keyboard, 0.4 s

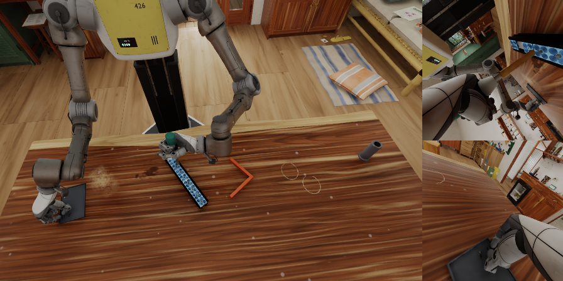R -603 859 239, 12 99 -1, -71 8 -70, 0, tips 18 39 122, 19 62 123, 7 47 80, -11 43 71. L -207 680 392, -80 3 -60, 60 -4 -80, 0, tips 22 -64 116, 22 -41 73, 6 -40 72, -10 -37 66. Base. Camera 869, -2 83 56, 100 2 0

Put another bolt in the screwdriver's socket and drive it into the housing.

R> d4 f2 w4
